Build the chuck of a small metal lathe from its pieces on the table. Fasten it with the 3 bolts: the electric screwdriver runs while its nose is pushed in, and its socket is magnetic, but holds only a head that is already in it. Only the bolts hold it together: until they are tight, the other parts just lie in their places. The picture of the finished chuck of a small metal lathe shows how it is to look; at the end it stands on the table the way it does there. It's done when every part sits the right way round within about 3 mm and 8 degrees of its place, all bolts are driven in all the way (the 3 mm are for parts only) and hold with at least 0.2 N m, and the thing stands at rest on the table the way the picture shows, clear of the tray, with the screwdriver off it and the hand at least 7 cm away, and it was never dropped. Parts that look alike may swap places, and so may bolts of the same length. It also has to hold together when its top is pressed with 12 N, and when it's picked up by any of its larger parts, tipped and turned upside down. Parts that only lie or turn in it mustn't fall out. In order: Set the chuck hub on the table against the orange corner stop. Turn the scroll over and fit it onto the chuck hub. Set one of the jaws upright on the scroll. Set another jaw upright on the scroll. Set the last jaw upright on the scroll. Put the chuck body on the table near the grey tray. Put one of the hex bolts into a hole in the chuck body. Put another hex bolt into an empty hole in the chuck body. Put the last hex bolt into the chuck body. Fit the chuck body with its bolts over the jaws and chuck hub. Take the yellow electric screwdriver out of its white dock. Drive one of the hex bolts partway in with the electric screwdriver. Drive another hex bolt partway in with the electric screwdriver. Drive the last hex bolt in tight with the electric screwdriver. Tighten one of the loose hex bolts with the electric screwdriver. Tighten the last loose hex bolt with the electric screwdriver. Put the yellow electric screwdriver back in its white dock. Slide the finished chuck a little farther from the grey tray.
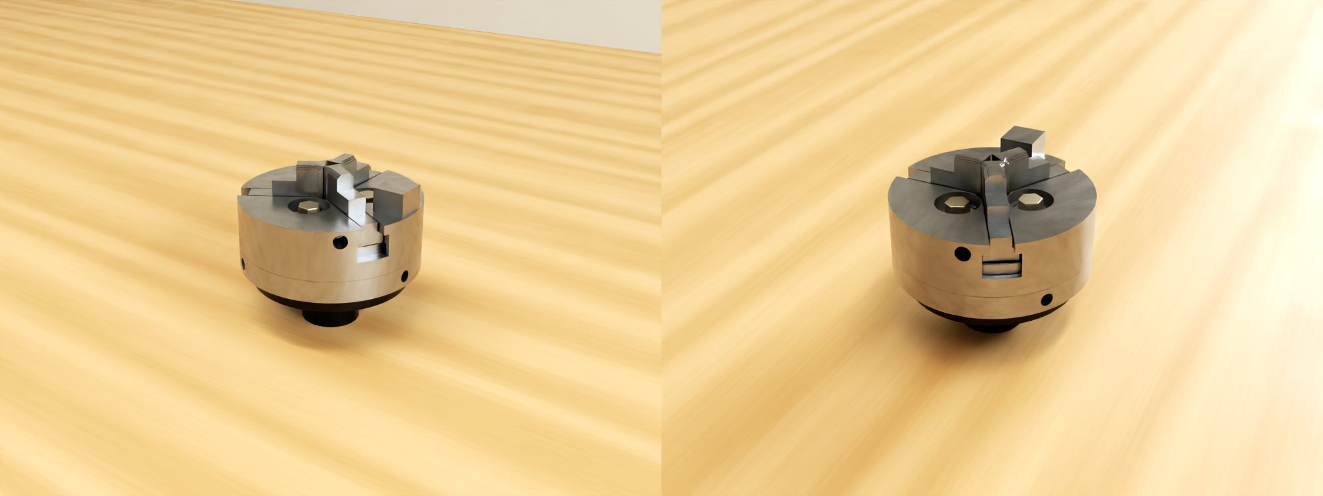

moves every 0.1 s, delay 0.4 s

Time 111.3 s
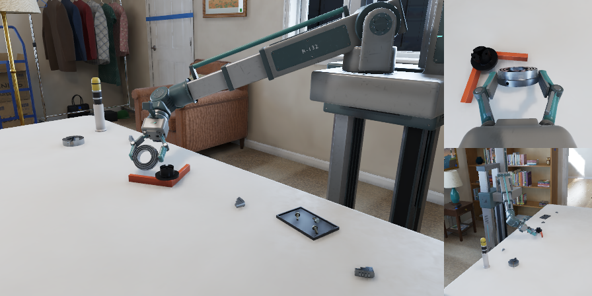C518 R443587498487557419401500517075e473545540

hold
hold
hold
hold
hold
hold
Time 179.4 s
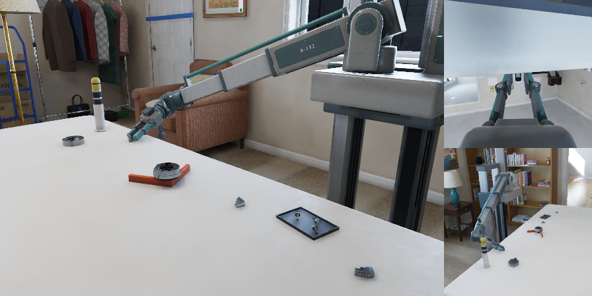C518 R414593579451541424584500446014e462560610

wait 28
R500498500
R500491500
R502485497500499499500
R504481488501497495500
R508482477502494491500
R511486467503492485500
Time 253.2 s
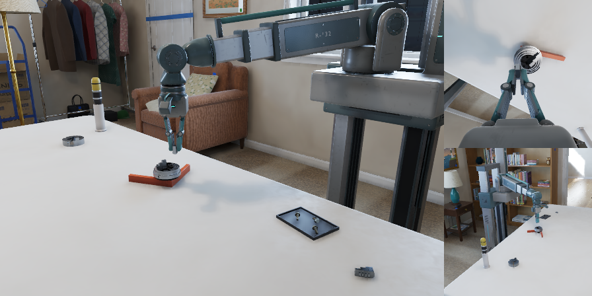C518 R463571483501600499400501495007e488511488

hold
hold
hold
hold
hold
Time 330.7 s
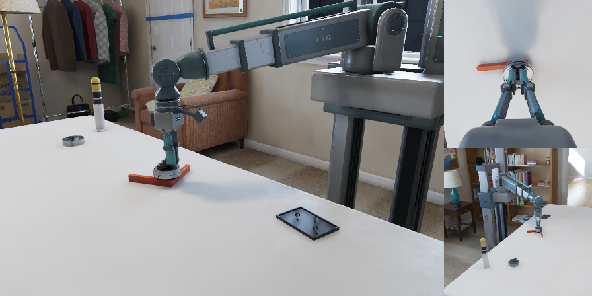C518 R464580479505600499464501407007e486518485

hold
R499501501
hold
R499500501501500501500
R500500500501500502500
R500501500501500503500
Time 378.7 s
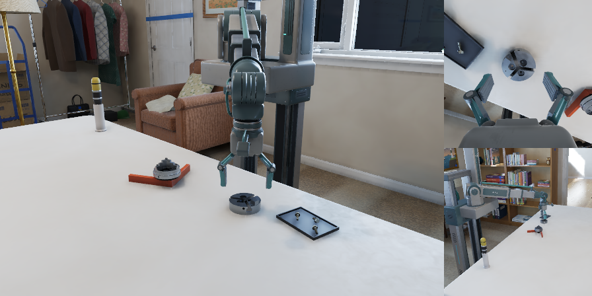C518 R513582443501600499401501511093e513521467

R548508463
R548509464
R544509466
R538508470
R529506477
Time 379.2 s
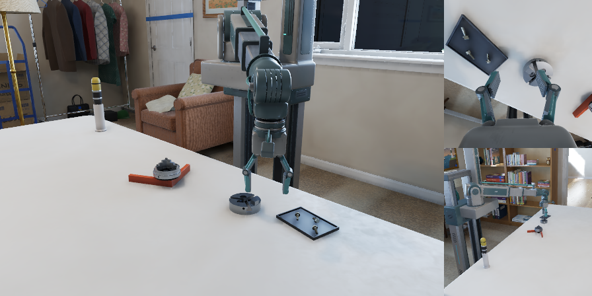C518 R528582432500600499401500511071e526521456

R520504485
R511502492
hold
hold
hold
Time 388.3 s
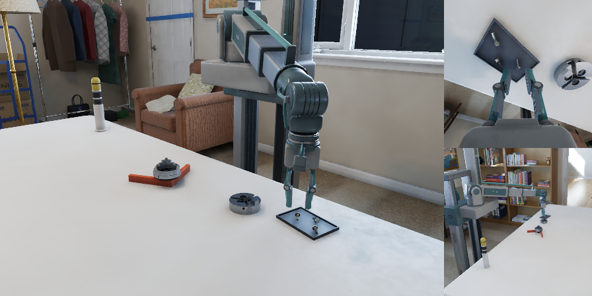C518 R541587431500600499402501522029e538525455

R500510503500499500500
R499508502
R499505500
hold
hold
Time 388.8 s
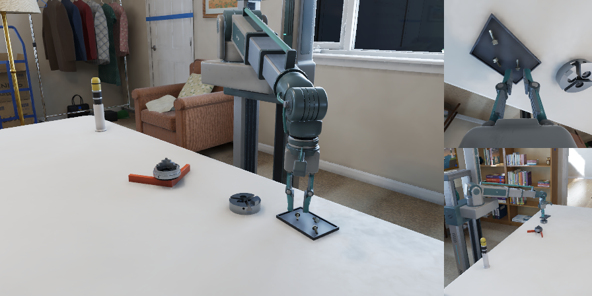C518 R541592433500600499402501521021e538529456

R500500500500500500485
hold
hold
hold
hold
hold
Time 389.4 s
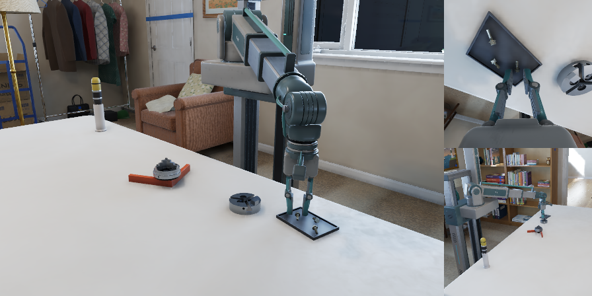C518 R541592433500600499402501520021e538530456

hold
hold
hold
R500501500500500500497
hold
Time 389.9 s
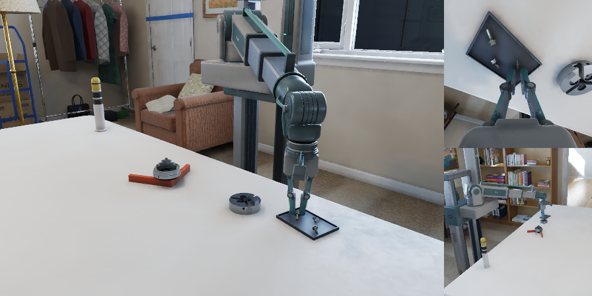C518 R541592433500600499402501520008e538530456

hold
hold
hold
hold
hold
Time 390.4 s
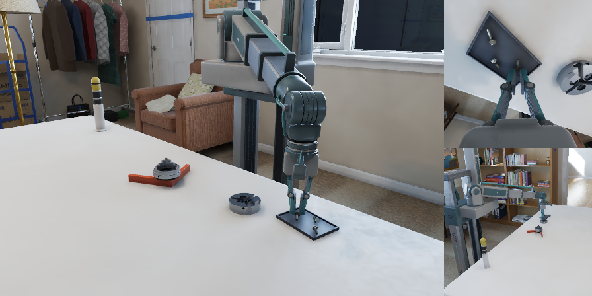C518 R541592433500600499402501520008e538530457

hold
hold
hold
hold
hold
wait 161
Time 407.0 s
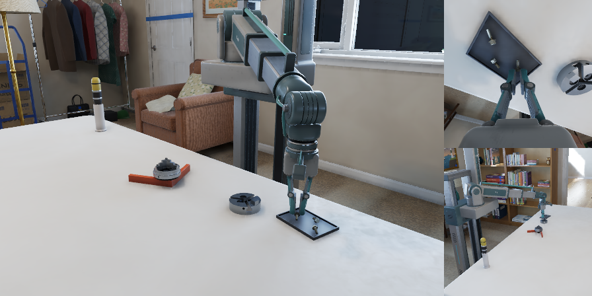C518 R541592433500600499402501520008e538530457

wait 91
R500500500
R500496500
R500491499
R498485500502504498500
R494481502504508495500
R490482505507513492500
R487485507508516490500
R486488507509517490500
R486490507509518489500
R485491507509518489500
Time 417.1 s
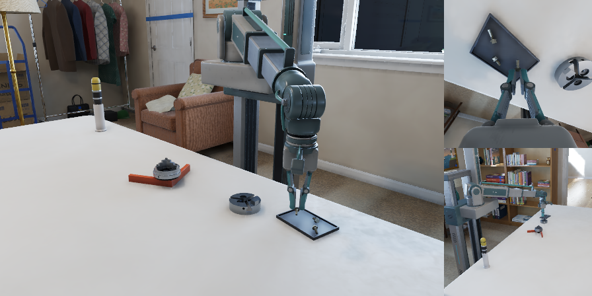C518 R540587433505600503404504528008e534525455

R484492507510518489500
R484493507510517489500
R484494507510517488500
R484494507510517488500
R484493507510517488500
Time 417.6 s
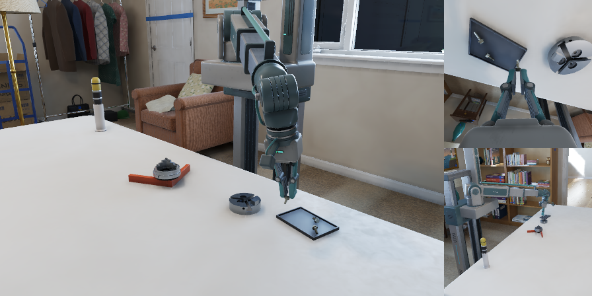C518 R534582436522597512416513552008e520522453

R484493507511517488500
R484494507511516488500
R483495507511516488500
R482496508511516488500
R482497508511516487500
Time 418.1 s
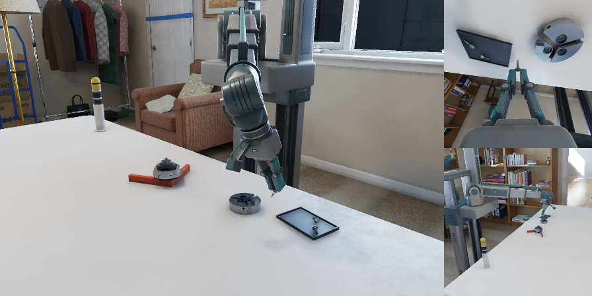C518 R528579438540590517432517571008e505524453

R483498507511516487500
R484498506511515486500
R484498506511515486500
R483499506511514486500
R483500506511514486500
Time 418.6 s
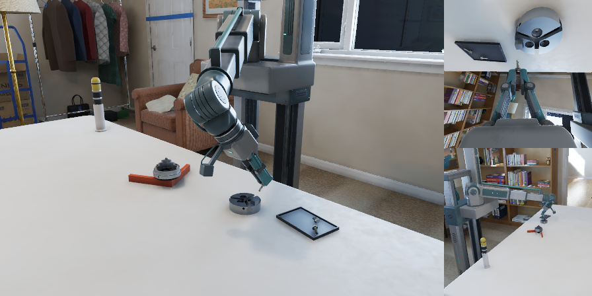C518 R520577442562577519456514589008e489529455

R483502505510513487500
R485502505509512488500
R489505504507509490500
R492509503505506493500
R496508502
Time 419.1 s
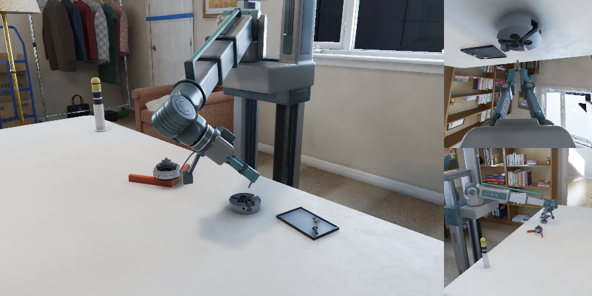C518 R513577444577561515476507597008e474537459

R498505501
hold
hold
hold
hold
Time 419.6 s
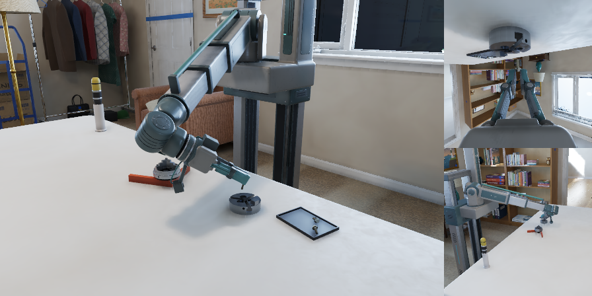C518 R509580445585551511487501599008e468543461

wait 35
R500502500
R501504500
R501506500
R501507501
R501508501
R501507501
R501507500
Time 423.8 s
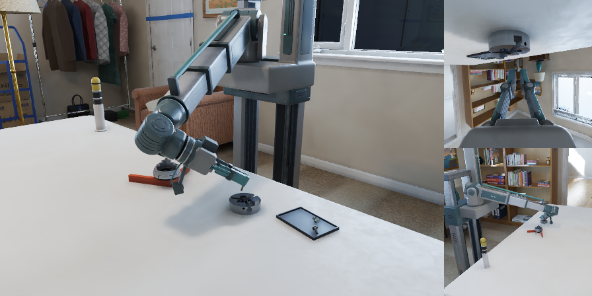C518 R509581445585551511487501599008e468544461

R501506500
R500505500
hold
hold
hold
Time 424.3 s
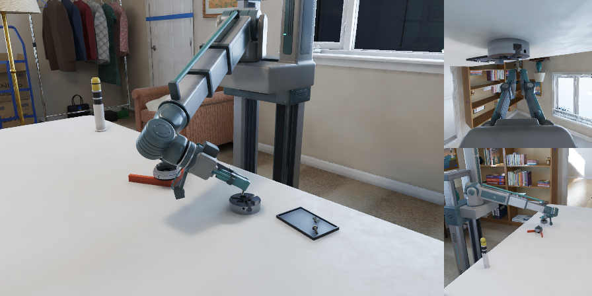C518 R510584446585551511487501599008e469547462

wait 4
R501501500
R501502501
R501503501
R500503501
R500503501500500501500
hold
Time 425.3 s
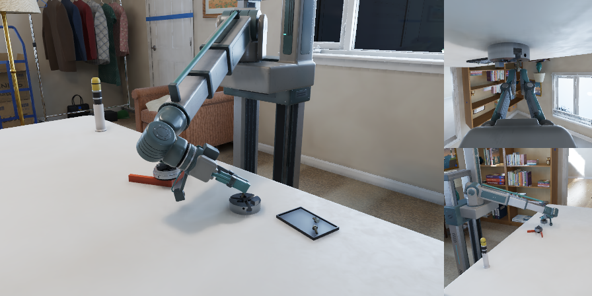C518 R510585446585551511487501599008e469548462

R500502501
R500502500
R501502499
R501501498
hold
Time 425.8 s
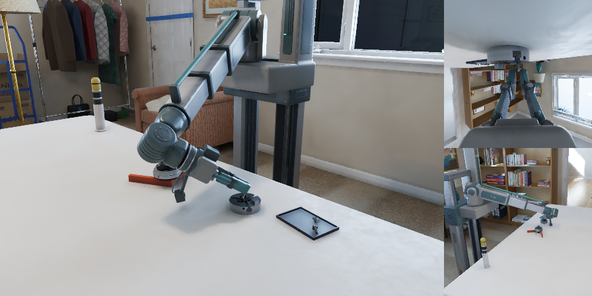C518 R510586446585552511487501599008e469548462

R501501499
R501501501
hold
R501501501500500499500
R501501501
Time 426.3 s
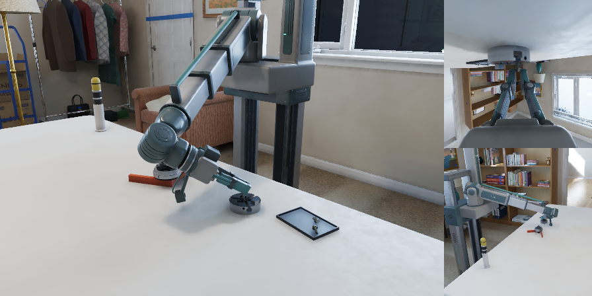C518 R510586446585552511486500599008e469548462

R501501500500500497500
R500502500501500495500
R499502500502500491500
R497502500502500486500
R496501500503500482500
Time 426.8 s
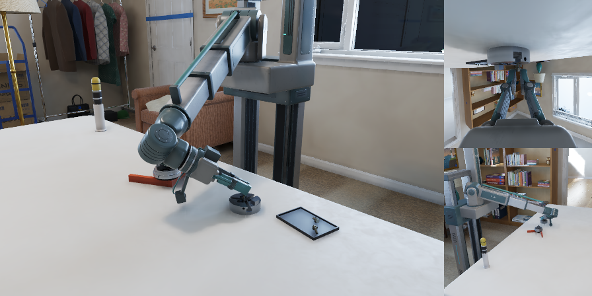C518 R510586446585551511487501599008e469549462

R495501499503500480500
R495501499503499482500
R496500499502499488500
R498501500
R499501500500500498500
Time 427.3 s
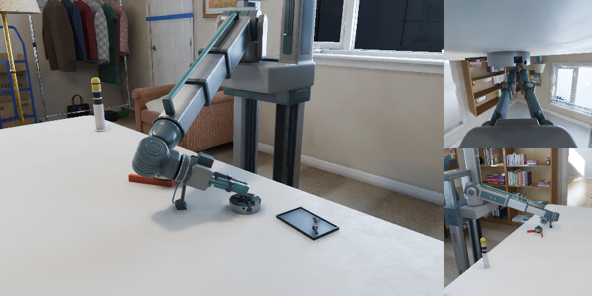C518 R509587446594533512487500599008e464559460

hold
hold
R500501500
hold
hold
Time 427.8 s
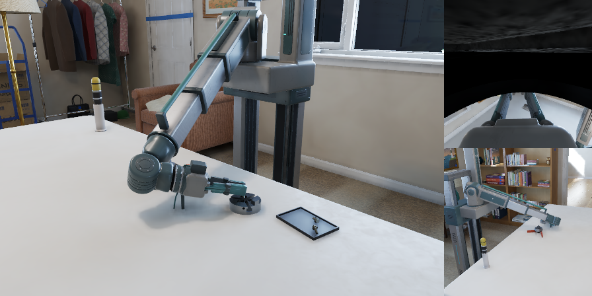C518 R508587445597522513486500599008e461564459

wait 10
R500500500500500500509
hold
hold
hold
hold
R500497500
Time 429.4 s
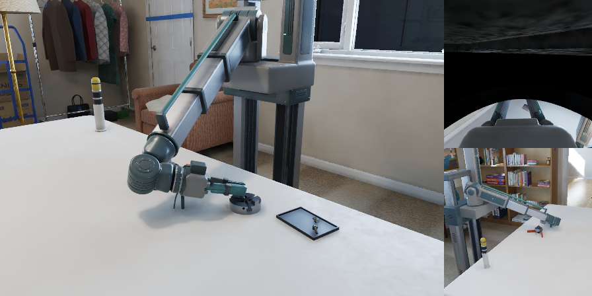C518 R508587445596523513486500599014e461565459

R500494500500500500540
R499488500500500500540
R499485500500500500540
R499483500500500500540
R501485500
R501489500
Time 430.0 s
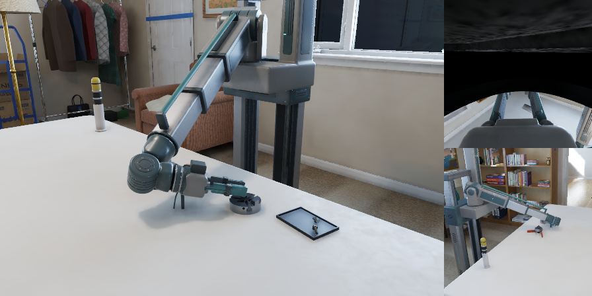C518 R508586445596523513486500599040e461563459

hold
hold
hold
hold
hold
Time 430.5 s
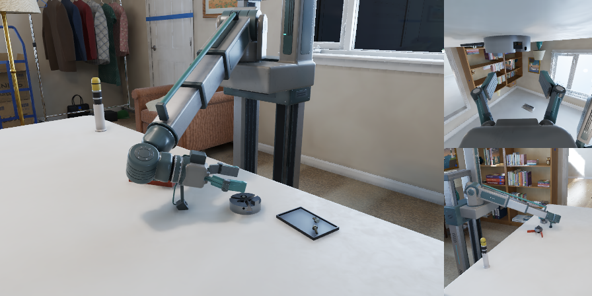C518 R508580445596523513486500599080e461558460

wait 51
R501500500500500500460
R503499498499499502460
R506498496497497505460
R510497493494494509460
R514497491492492512467
R517497488490491515500
R518497486489490516500
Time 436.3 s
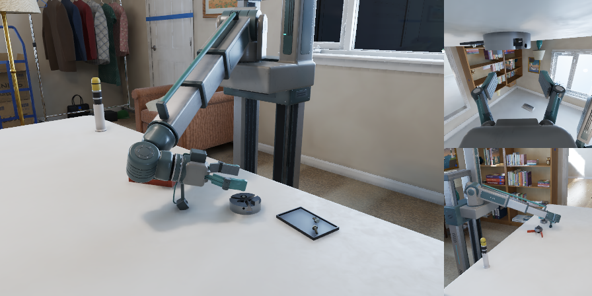C518 R509580445596524514486501599069e462557459

R519497486488489516500
R519497486488488516500
R519498486488487516500
R518499486488487516500
R519501486487487516500
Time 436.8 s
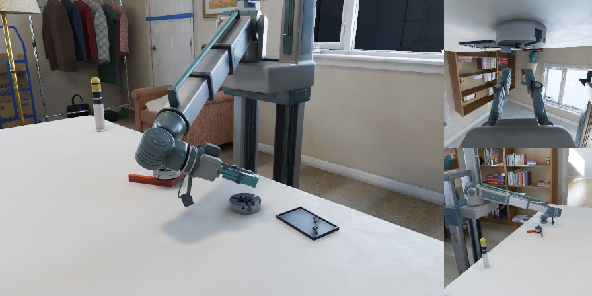C518 R516578440586546521471510595029e473545451

R520501486487487515500
R520502486487486514500
R520503486488486514500
R518503486487486514500
R517504487487485514500
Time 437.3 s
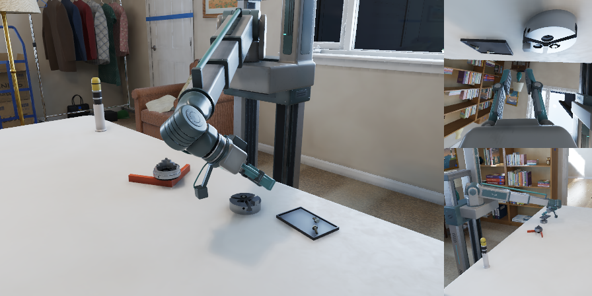C518 R523578435571566526453517586029e489534444

R516503487487485513500
R516504487488485513500
R516505488488485513500
R517506489488484513500
R518505489488484513500
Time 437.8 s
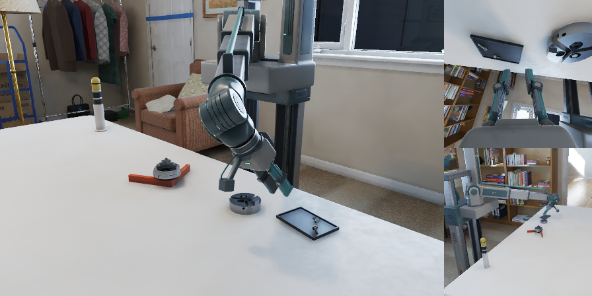C518 R531579430550583525432520571029e506527439

R518504488488484513500
R518504487488484512500
R517505486488483512500
R516506485488483512500
R516506486489483512500
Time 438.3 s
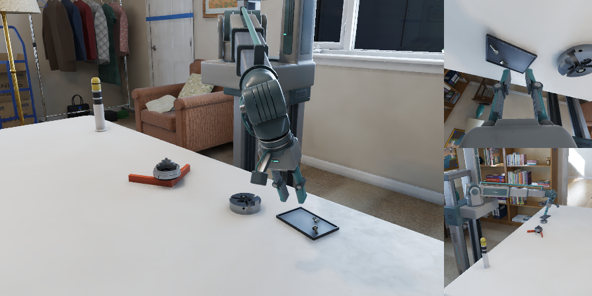C518 R538582425528594518415516550029e523523438

R514506487490485511500
R512507490491487509500
R508510493494491506500
R505511497496494503500
R502509499
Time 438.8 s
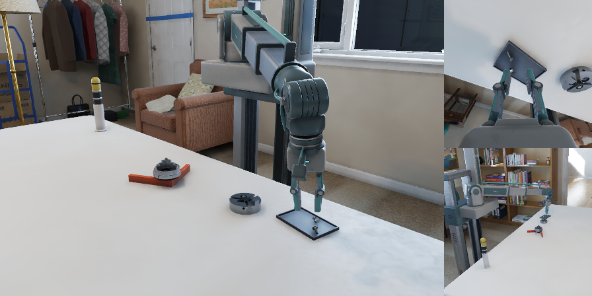C518 R545584419508599506404506526029e538523439

hold
hold
R500500500
hold
hold
